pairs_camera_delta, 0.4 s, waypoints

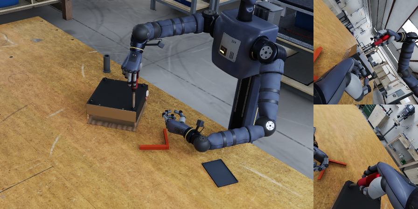R -99 -97 1766, -6 78 63, -30 58 -75, 22, tips 15 29 124, 24 66 125, 6 66 125, -10 43 56, -22 42 51. L 72 26 1827, -11 -69 72, 99 -1 13, 3, tips 18 -34 106, 18 -60 108, 6 -43 74, -10 -40 66, -21 -39 60. Base. Camera 1152, 6 -83 -55

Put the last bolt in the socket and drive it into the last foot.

R: position x=+0 y=-1 z=-1 rotation rx=-0.3 ry=-0.2 rz=+0.0 grip=-15 thumb thumb_x=+2 thumb_y=+22 thumb_z=-8 index index_x=-2 index_y=-11 index_z=-3 middle middle_x=+0 middle_y=-9 middle_z=-3 ring ring_x=-1 ring_y=-1 ring_z=+0 little little_x=+1 little_y=-1 little_z=+1 | L: position x=+0 y=+0 z=+0 grip=+1 index index_x=+0 index_y=+0 index_z=+0 middle middle_x=+0 middle_y=+0 middle_z=-1 ring ring_x=+0 ring_y=+0 ring_z=+0 little little_x=+0 little_y=+0 little_z=-1 | base forward=+0 left=+0 turn_left=+0.0
